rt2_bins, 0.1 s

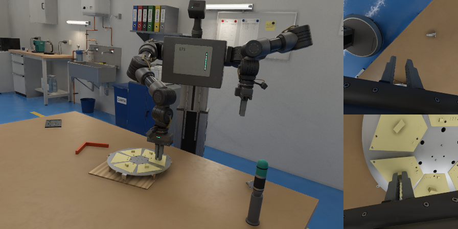R 576 -51 820, 0 -2 -100, -14 -99 2, 7. L 441 298 1046, 2 -1 -100, 99 12 2, 22. Base. Camera 1725 231 1353, -94 -19 -26, -22 97 7

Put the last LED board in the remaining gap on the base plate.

0 128 127 126 128 128 128 255 128 128 128 128 128 128 205 128 128 128
